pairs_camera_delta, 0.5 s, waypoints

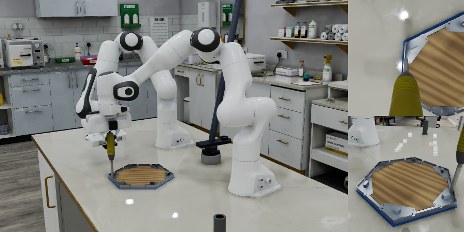R -295 138 2038, 62 41 -67, -77 16 -62, 2. L -280 94 1812, 2 97 23, 85 -14 51, 34. Camera 707, -2 -97 -23

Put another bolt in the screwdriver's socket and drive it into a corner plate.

R: grip=-1 | L: position x=+1 y=+3 z=+1 rotation rx=+0.3 ry=-0.1 rz=+0.3 grip=-7
